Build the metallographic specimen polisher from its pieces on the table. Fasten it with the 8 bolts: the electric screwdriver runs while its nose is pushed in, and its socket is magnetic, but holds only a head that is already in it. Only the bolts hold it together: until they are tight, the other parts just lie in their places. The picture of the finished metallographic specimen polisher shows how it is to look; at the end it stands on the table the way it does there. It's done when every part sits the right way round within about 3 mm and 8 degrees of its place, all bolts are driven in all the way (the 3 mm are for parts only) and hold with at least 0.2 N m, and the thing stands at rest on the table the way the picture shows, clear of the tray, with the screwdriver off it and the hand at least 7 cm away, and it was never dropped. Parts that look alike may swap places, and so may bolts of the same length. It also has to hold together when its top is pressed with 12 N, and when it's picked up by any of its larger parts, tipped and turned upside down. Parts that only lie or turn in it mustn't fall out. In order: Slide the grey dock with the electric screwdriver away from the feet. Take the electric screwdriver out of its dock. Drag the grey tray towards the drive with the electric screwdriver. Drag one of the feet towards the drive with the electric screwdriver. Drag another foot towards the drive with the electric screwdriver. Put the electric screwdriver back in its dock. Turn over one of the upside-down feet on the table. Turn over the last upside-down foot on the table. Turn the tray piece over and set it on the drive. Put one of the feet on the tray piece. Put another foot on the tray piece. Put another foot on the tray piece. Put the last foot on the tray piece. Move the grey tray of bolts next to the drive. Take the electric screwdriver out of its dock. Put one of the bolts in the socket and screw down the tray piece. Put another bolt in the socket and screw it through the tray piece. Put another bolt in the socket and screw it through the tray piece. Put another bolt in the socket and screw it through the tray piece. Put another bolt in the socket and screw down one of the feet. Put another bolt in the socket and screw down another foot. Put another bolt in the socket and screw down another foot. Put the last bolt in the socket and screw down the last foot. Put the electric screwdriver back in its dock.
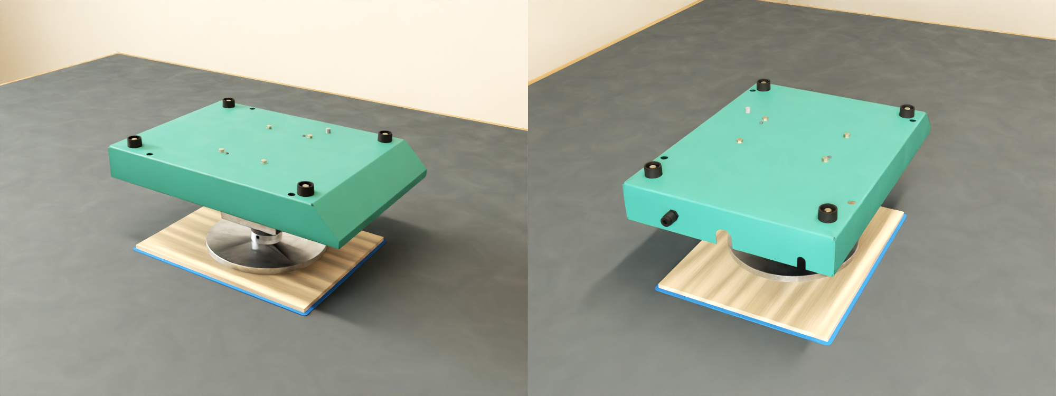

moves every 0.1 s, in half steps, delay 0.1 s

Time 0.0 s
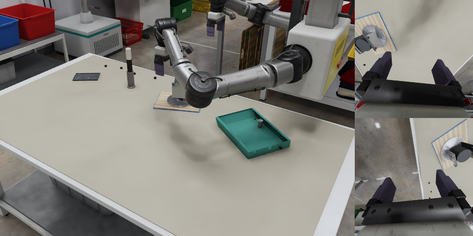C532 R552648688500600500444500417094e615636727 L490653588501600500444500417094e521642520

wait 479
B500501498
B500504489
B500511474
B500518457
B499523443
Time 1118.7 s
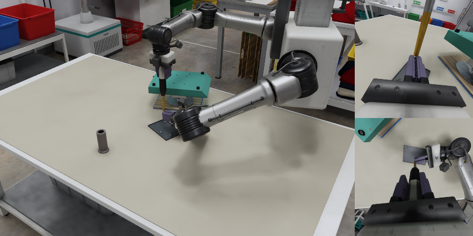C532 R487659585507599510583500444028e533612646 L485706582413506548548500588002e512659492

R498486501
R498480501
R500476500
R502478499e502482499
hold
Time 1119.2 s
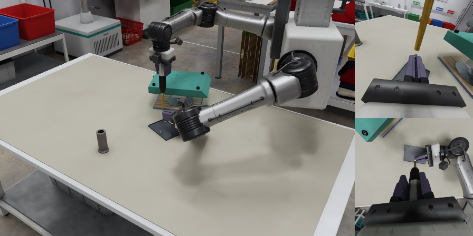C532 R487655585506599510583500444028e534611646 L485705582413505548548500588002e512659492

R500494500
hold
hold
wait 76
R500500500
R500506500
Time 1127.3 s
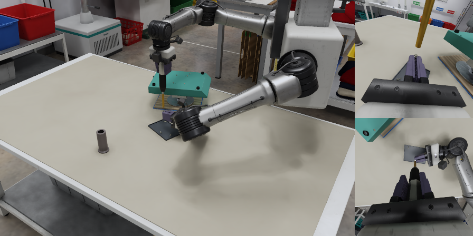C532 R488654585506599510583500444028e534609646 L485705582413505548548500588002e512659492

R501516502
R501518502
R501516502
R500510500
R500506500
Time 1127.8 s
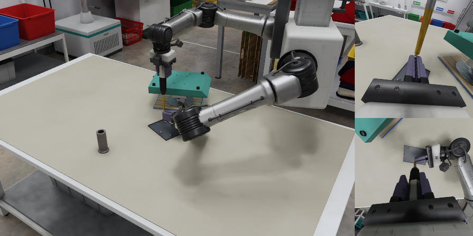C532 R488658585506599510583500444028e534611646 L485705582413505548548500588002e512659492

R500504500
R501506502
R501506502
R500508500 L498496501
R500510500
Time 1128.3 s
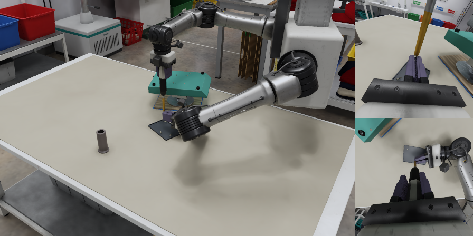C532 R488659585506599509583500444028e534612647 L485706582413506548548500588002e512659492

R498510501
hold
R498508501
hold
R501506497
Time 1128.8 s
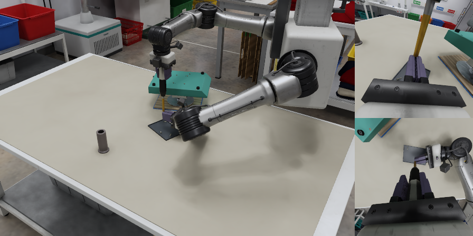C532 R488660585506599509583500444028e534613646 L485706582413506548548500588002e512659492

hold
R504504499
hold
R499504503
R500498500500500500500 L500500500500500500500
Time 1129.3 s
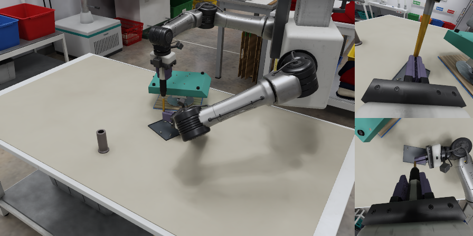C532 R488660585506599510583501444028e534612646 L485706582413505548548500587003e512659492

hold
hold
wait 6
L498498501
R498498501 L498496501
R498498501499500498500 L497494503
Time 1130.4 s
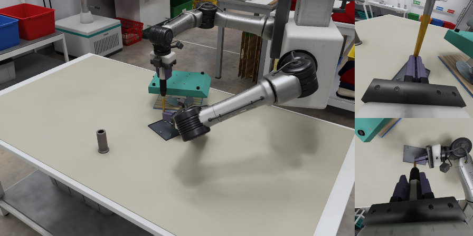C532 R488660585505599510583501444028e534612646 L485706582413506549549500587002e512659492

hold
L498498501501500502500
hold
hold
hold
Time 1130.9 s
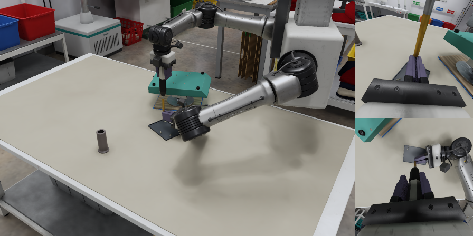C532 R488659585506599510583501444028e534612646 L485705582413505549549500587002e512659492

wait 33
L498498501500500500510
hold
hold
L500498500
hold
hold
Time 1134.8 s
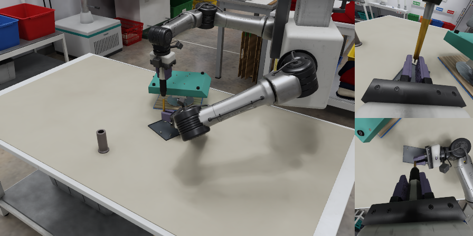C532 R488660585506599509583500444028e534613646 L485705583413505549549500587012e512659492

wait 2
R498494501
R498484501
R498476501
R498474501
R498478501
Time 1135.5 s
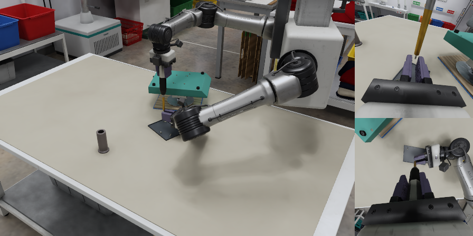C532 R488657585506599510583500444028e534611646 L485705582413505549549500587012e512659492

hold
hold
hold
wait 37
R501492502
R506480506
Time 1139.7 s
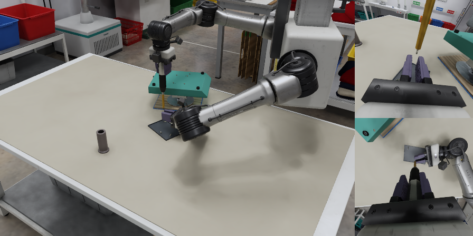C532 R487655585506599510583500444028e534610646 L485705582413505549549500587012e512659492

R515464512
R525448517500498500500
R536446530500492500500
R549458544500482500500e530474557
R559476560500474500500
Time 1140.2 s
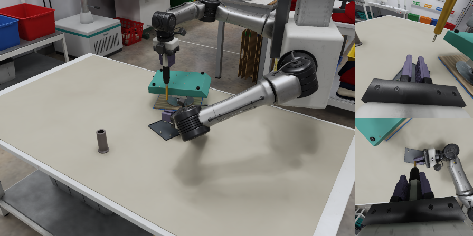C532 R493645589506599510584500446028e537605651 L485705582413505549549500587012e512659492

R563490567500468500500
R566496568500466500500 L501498502499498496500
R567500566499466498500 L501500502498494488500
R567502564499466498500e553502573 L501502502497488478500
R567502566500466500500 L501504504496482463500
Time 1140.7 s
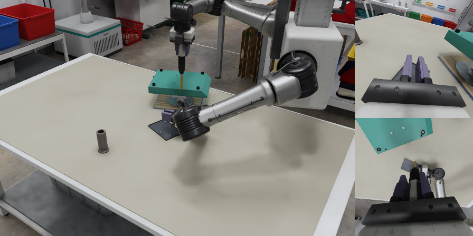C532 R509642606502599511596501471028e548604672 L485705583412509547547499588012e512659492

R566502562500472500500 L505504507493478449500
R558504556501482497500 L509504507490472436500e489478518
R545506544501490497500 L511504509491466425500
R531504529500496500500 L512502511491464420500
R520502516 L512502515491462419500
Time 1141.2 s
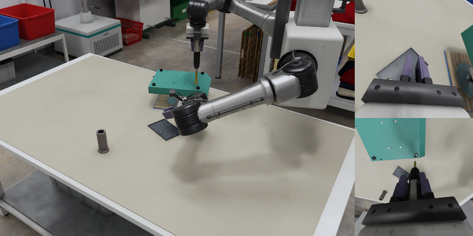C532 R525643621501599511600500492028e562606687 L487706584419553525522487597012e510655496

L508502518493462418500
R503500501 L508502523496462417500
L505502521498460416500
L506504523503460416500
L505508528506462420500
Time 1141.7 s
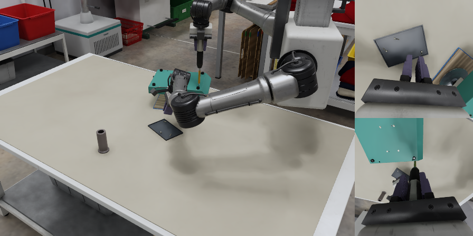C532 R528644623500599511600501493028e564607690 L489706589474597502478492597012e510654507

L502514531512464426500
L498518537517468439500
L497528535519476457500
L500536525515486482500
L501540515508494499500
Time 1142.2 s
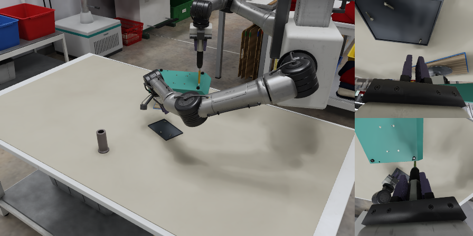C532 R528644623500599511600501493028e564607690 L489710598532594515449503586012e514661519

L500536506
L498526501
L498512501
hold
hold
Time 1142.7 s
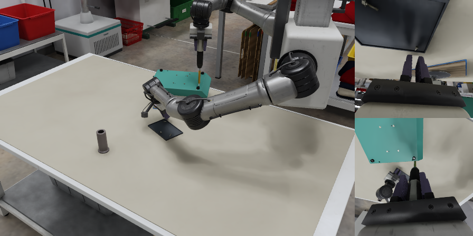C532 R528644623500599511600501493028e564607690 L490718600532593520447501585012e516665521

hold
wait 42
L500498500499502504500
L500496500495506510500
L497494499490510520505
L497490499485516531500e487472500
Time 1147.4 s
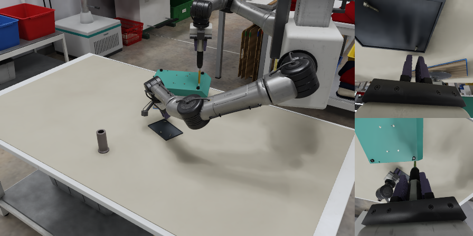C532 R528644623500599511600501493028e564607690 L489717600527595516449500586012e516664521

L497492497482512534500
L495496498484502527500
L495508498489496517500
L499518498494498506497
L502520499498500501500
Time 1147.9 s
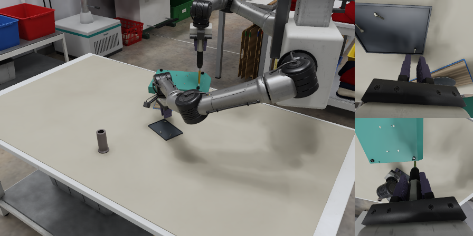C532 R528644623500599511600500493028e564607690 L488717599506600503453500588017e514660522

hold
hold
hold
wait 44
L500502500
L498510501
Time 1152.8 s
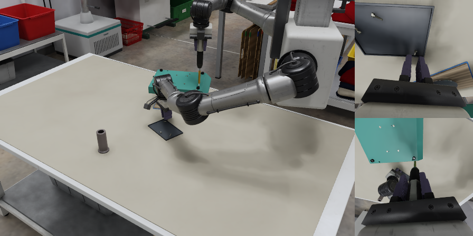C532 R528644623500599511600501493028e564607690 L489719599506600502454501589014e514661522

L499516503
L501520504
L501518502
L499514498
L499510498
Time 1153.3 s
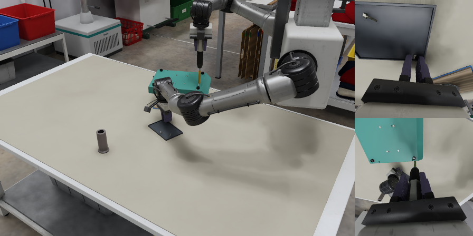C532 R528644623500599511600500493028e564607690 L489723599506600502454501589014e515662523

hold
L500504500500500500493
hold
hold
hold
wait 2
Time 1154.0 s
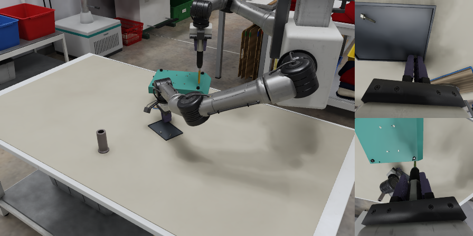C532 R527644623500599511600501493028e564607690 L489724600506600503454500589006e516663524

hold
hold
hold
hold
hold
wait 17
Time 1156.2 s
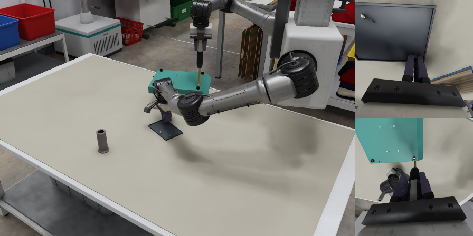C532 R528644623500599511600501493028e564607690 L489724600506600503454500589006e516663524

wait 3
L499504496
L495504491
L491504486
L487504481
L486502479
L487502481
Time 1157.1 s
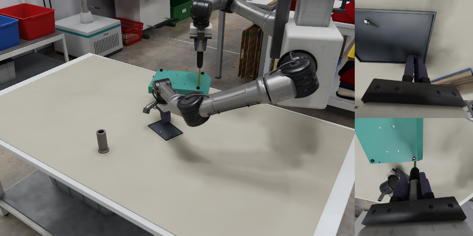C532 R528644623500599511600501493028e564607690 L487724598506600503454501589006e515663522

L489500487
L487500488
L487502488
L489502487
L492502490
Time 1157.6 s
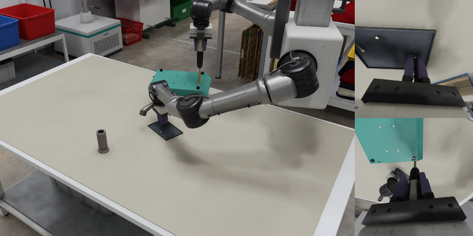C532 R528644623500599511600501493028e564607690 L484724594506600503454501589006e515663520

hold
L500502500500500500508
hold
hold
hold
hold
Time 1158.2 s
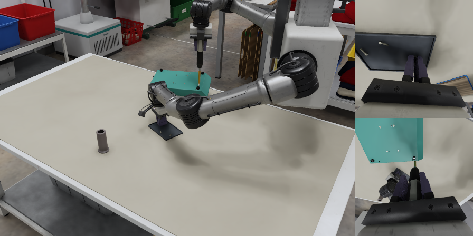C532 R528644623500599511600501493028e564607690 L483724592506600502454501589011e514663519

L500500500
L500496500
L500488500
L500482500
L503480503
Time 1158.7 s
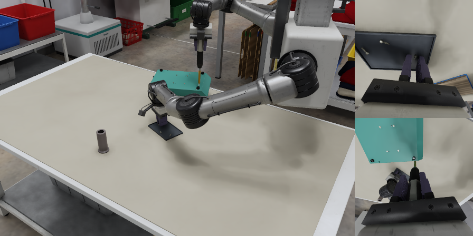C532 R528644623500599511600500493028e564607690 L483723592506600502454501589014e514662518

L506484504
hold
L503498501
hold
hold
hold
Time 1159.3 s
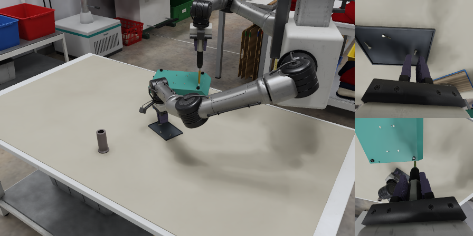C532 R528644623500599511600501493028e564607690 L484721593506600502454501589014e514661518

hold
hold
hold
hold
hold
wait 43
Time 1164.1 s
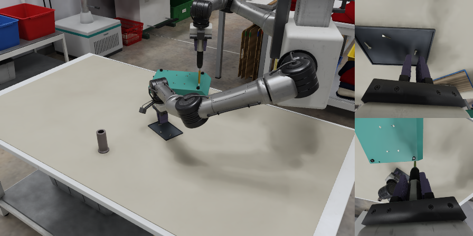C532 R528644623500599511600501493028e564607690 L484721593506600502454501589014e514661518

hold
hold
hold
hold
hold
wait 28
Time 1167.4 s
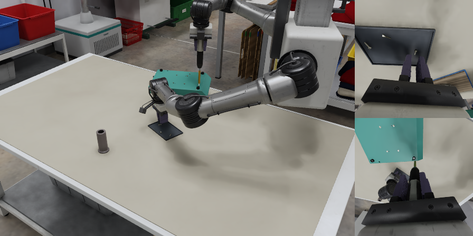C532 R528644623500599511600501493028e564607690 L484721593506600502454501589014e514661518

hold
hold
hold
hold
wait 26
R498502505 L500504500
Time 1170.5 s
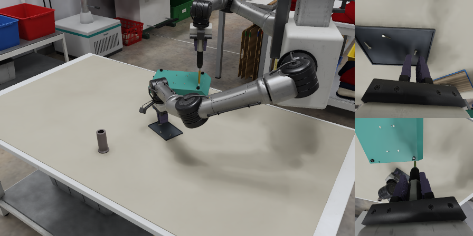C532 R528644623500599511600501493028e564607690 L484721593506600502454501589014e514661518

R496508512 L501512502500504500500
R494514515 L501516504
R495514510 L503514503500504500500
R498510505 L503512501
R501506502 L502510499
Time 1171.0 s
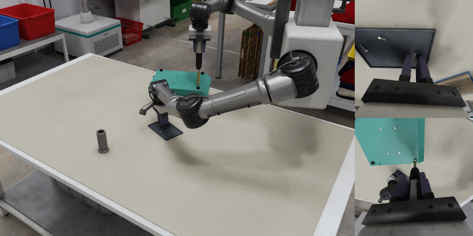C532 R527647625500599511600500492028e565609691 L485723593506600502456501590014e514662519

R500506500 L500508500500500500503
L501504502
R498502501 L501500502501500502492
hold
R501502502
